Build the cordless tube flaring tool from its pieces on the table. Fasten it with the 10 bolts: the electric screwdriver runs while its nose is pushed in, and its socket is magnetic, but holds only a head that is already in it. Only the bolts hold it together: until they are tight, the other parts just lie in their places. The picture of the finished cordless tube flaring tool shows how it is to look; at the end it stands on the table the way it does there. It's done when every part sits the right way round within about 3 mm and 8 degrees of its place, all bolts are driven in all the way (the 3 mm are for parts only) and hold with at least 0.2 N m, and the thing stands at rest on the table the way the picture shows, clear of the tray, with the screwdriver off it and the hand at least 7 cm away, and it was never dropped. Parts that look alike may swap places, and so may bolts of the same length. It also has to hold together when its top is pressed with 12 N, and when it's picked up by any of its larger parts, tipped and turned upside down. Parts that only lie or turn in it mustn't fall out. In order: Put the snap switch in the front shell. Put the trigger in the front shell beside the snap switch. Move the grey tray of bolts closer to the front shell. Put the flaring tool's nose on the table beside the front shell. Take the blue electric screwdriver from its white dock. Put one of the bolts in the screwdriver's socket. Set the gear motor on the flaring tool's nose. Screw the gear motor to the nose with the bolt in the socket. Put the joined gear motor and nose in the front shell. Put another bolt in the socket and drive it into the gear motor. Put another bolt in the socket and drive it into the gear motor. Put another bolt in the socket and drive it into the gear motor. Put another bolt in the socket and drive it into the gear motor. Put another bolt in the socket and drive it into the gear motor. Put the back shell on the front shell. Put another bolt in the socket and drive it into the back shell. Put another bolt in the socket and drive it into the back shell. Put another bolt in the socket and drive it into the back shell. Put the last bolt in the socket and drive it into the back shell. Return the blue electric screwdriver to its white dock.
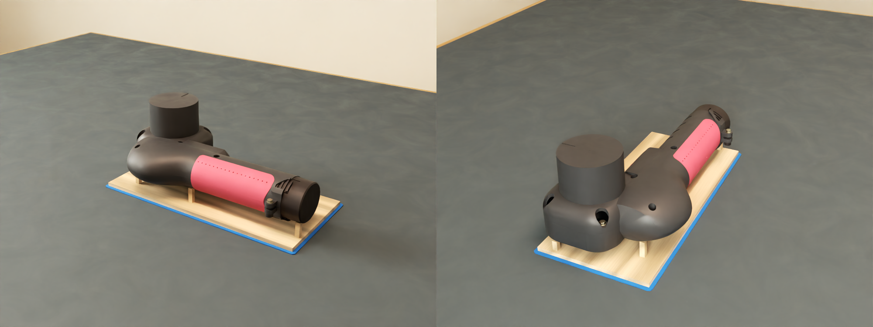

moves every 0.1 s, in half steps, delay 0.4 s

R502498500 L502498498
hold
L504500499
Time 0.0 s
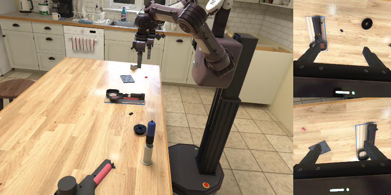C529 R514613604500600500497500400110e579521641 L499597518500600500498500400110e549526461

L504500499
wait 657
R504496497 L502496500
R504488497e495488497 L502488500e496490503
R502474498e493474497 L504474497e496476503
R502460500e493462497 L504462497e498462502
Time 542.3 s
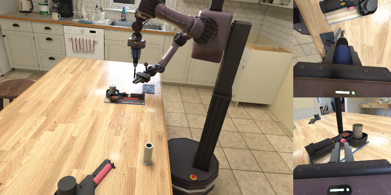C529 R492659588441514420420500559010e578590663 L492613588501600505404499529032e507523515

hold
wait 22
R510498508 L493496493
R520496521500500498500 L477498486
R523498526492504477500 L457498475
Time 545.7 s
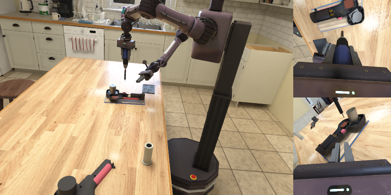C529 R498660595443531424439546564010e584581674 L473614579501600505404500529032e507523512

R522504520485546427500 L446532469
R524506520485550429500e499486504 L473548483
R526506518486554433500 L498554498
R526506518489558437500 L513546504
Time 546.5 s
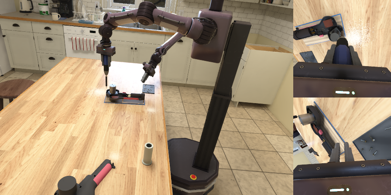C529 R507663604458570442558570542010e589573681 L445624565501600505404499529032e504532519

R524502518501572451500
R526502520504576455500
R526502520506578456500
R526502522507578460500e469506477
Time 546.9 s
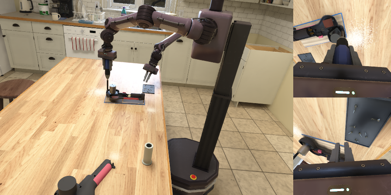C529 R513665608468585457594535499010e588573681 L447629566501600505404499529032e504535518

R526502520510580466500
R526502520515582469500
R528504519517582471500
R522514518517570479500
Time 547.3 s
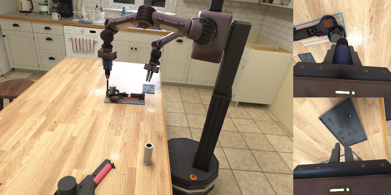C529 R518666613481595474584502446010e584575678 L447629566501600505404499529032e504535518

R517532513514554485500
R513540506509532492500e482514477
R506534501
R502520502
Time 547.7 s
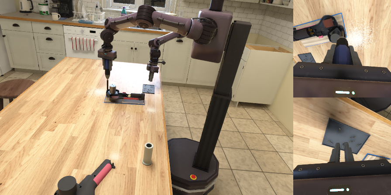C529 R523666618494600492536495407010e578577673 L447629566501600505404499529032e504535518

R502508500500500500500
R502500500
hold
hold
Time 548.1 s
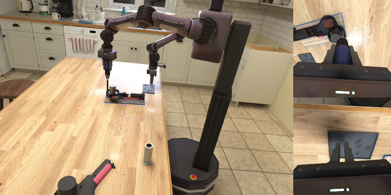C529 R525674620500600500510500401010e575581669 L447629565501600505404499529032e504535518

hold
hold
hold
hold
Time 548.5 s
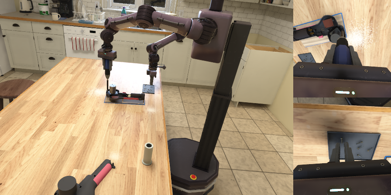C529 R525675620500600500510500401010e575581668 L447629565501600505404499529032e504535518

hold
hold
hold
hold
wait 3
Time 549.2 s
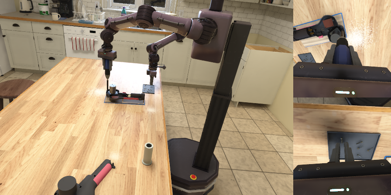C529 R525675620500600500510500401010e575581668 L447629566501600505404499529032e504535518

hold
hold
hold
hold
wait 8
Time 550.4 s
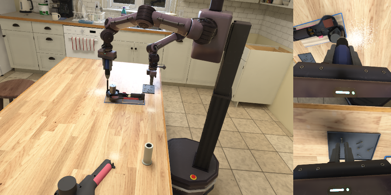C529 R525675620500600500510500401010e575581668 L447629566501600505404499529032e504535518

hold
hold
hold
hold
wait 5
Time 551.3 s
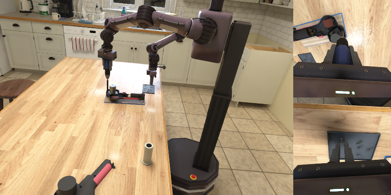C529 R525675620500600500510500401010e575581668 L447629566501600505404499529032e504535518

hold
hold
hold
hold
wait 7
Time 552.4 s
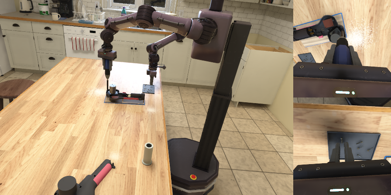C529 R525675620500600500510500401010e575581668 L447629566501600505404499529032e504535518

hold
hold
hold
hold
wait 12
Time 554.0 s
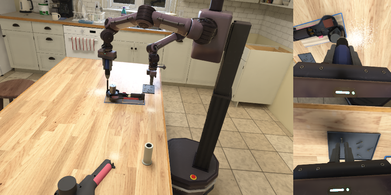C529 R525675620500600500510500401010e575581668 L447629566501600505404499529032e504535518

hold
hold
hold
hold
hold
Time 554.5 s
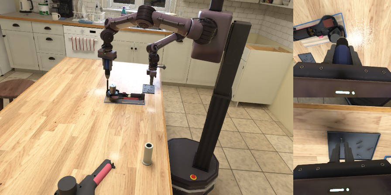C529 R525675620500600500510500401010e575581668 L447629566501600505404499529032e504535518

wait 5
R502504500 L504500499
R502514500500504500500 L508506501
R502520500500506500500 L508510501
R500522500500504500500 L506510501
R500518500 L504506499
R502514500500502500500 L502500500
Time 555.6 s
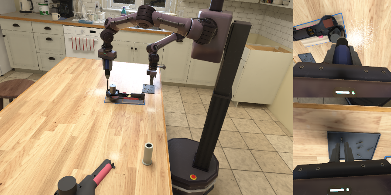C529 R525676620500600500510500401010e575581668 L447630566501600505404499529032e504535518

R502510500
L506498497
R502502500500500502490
L508498499
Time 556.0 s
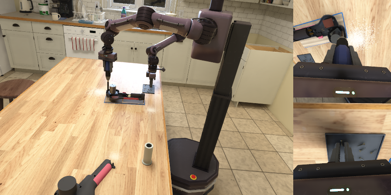C529 R525680620500600500507500400010e575583667 L448633566501600505404499529032e504537518

hold
L505498503500500498500
L501496504
L500496502
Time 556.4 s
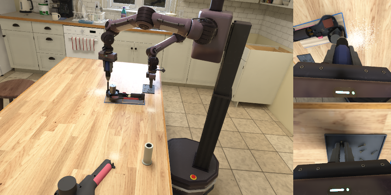C529 R525681620500600500506500400010e575584666 L448633566500600505404499529032e504537518

L500496498
L499496496
L503496493
L507496495
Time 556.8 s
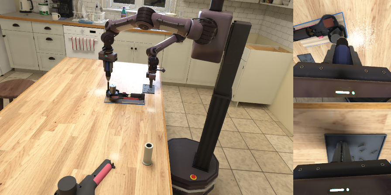C529 R525681620500600500506500400002e575584666 L448633566501600505404500529032e504537519

L508496499
L507496503
hold
L503496504
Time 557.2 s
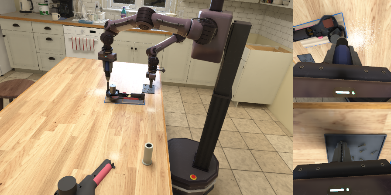C529 R525681620500600500506500400002e575584666 L448633566502600505404500529032e504537519

L500496502
L500496500
L501496496
hold
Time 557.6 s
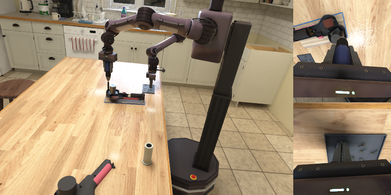C529 R525681620500600500506500400002e575584666 L448633566501600505404499529032e504537518

L506496497
L506498499
L504500499
hold
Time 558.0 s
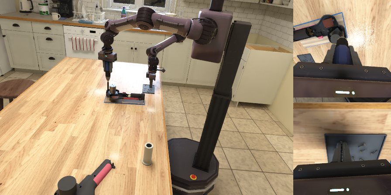C529 R525681620500600500506500400002e575584666 L448633566502600505404500529032e504537519

hold
hold
hold
hold
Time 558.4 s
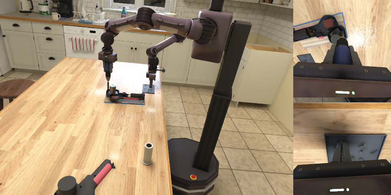C529 R525681620500600500506500400002e575584666 L448633566501600505404500529032e504538518

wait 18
L504498499
L504504499
L504508499
L504508499
L504508499
L504514499
L504514499
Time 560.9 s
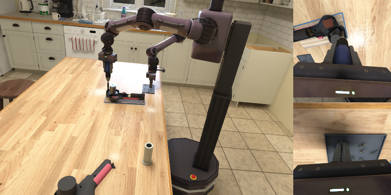C529 R525681620500600500506500400002e575584666 L448634566501600505404500529032e504538519

L504512497
L504514497
L504516497
L504518497
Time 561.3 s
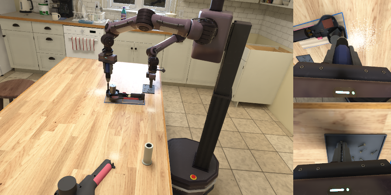C529 R525681620500600500506500400002e575584666 L448636566501600505404500529032e504539519

hold
L504518497
hold
hold
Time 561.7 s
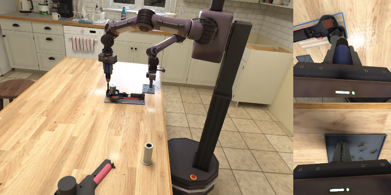C529 R525681620500600500506500400002e575584666 L448636566501600505404500529032e504540520

L504520497
hold
hold
L504518497
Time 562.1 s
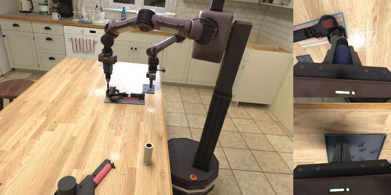C529 R525681620500600500506500400002e575584666 L448636566501600505404500529032e504540520

hold
hold
hold
L504518497
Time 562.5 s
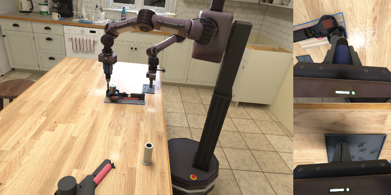C529 R525681620500600500506500400002e575584666 L448636566501600505404500529032e504540521

hold
L504518497
hold
hold
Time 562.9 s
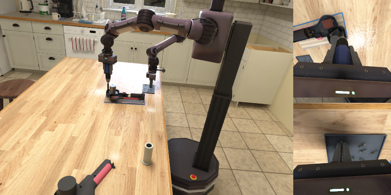C529 R525681620500600500506500400002e575584666 L448637566502600505404500529032e504540521

L504518499
hold
L504518497
L504518497
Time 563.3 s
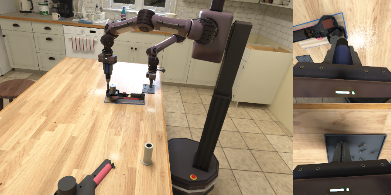C529 R525681620500600500506500400002e575584666 L448637566502600505404500529032e504540521

hold
hold
L504520497
hold
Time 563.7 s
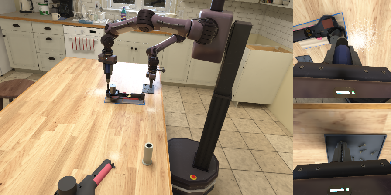C529 R525681620500600500506500400002e575584666 L448637566501600505404500529032e504540521

hold
hold
hold
hold
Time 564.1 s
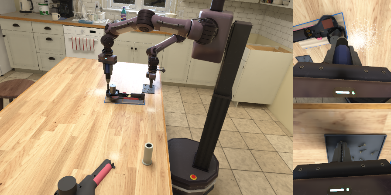C529 R525681620500600500506500400002e575584666 L448637566502600505404500529032e504541521

hold
hold
L504520497
hold
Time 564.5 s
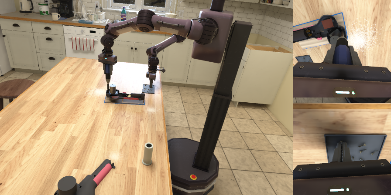C529 R525681620500600500506500400002e575584666 L448637566502600505404500529032e504541521

hold
hold
hold
hold
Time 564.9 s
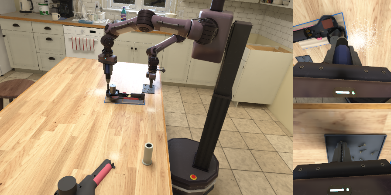C529 R525681620500600500506500400002e575584666 L448637566502600505404500529032e504541521

hold
hold
hold
hold
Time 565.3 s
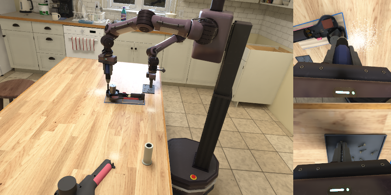C529 R525681620500600500506500400002e575584666 L448637566501600505404500529032e504541521

hold
hold
Le502618489
hold
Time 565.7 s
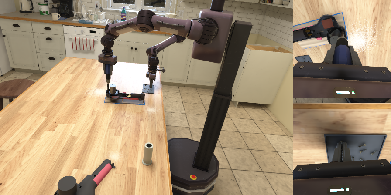C529 R525681620500600500506500400002e575584666 L448638566501600505404500528032e503541521

hold
hold
hold
hold
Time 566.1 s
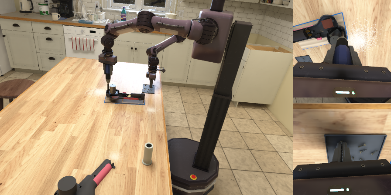C529 R525681620500600500506500400002e575584666 L448638567501600504404500529032e503545522

hold
hold
hold
hold
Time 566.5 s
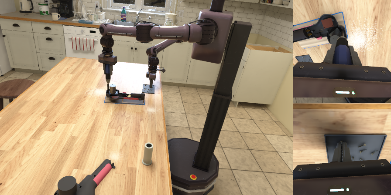C529 R525681620500600500506500400002e575584667 L448638566502600506404500529032e503555519

hold
hold
hold
hold
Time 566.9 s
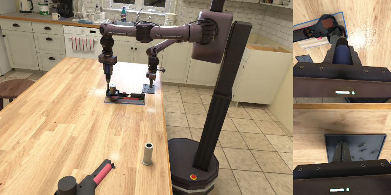C529 R525681620500600500506500400002e575584666 L448638566502600506404500529032e503555519

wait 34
R502498500 L503514495
R502484500 L503504495
R498468498498494500500 L501488496e498484500
R493456493493472505500e503472518 L499468492e498468502
R490456490486448513500 L499450492498502502500e500460502
R485470482483428521500e523468528 L503422495500512502500e501440504
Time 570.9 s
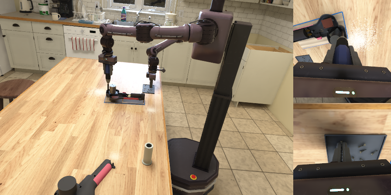C529 R525681620500600500506500400002e575584667 L448638566502600506404500529032e503555519

R488488480483418527500 L520414500502528500500e502434498
R480488481484416533500 L543416513508558499500e507416484
R482494481488416537500 L570438518510584498500e512418478
R479490483491418542500 L581448520512592498500
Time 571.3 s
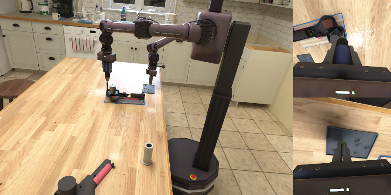C529 R523673619495600494527495404002e577580672 L447632566501600506405500530032e503548517

R479488483494420546500 L583456524516594499500e512456474
R480492481496422547500 L583472524518594499500
R480490481499424551500 L581484524518594501500
R480488481502426557500 L580498524521594502500
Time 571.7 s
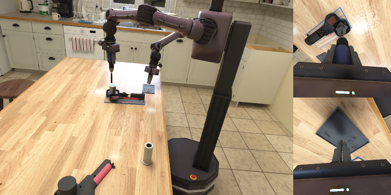C529 R519671614482595476580499440002e583575677 L455616568505599509425498566032e505531511

R481488483505428560500 L577510523521592504500
R483488483507432564500e501496504 L569522520521580504500
R483488483510436565500 L553528515519562503500
R481486483512440569500 L530530507511536502500
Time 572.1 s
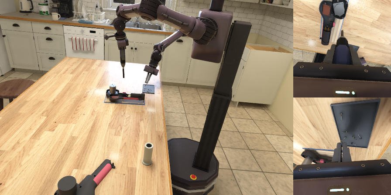C529 R514669610470585458595531495002e588573681 L473610573514598514487487598032e507524504

R481486483515444573500 L510526500
R483486483517448574500 L504514499
R485486482518452576500
R485486482520456578500e483516483
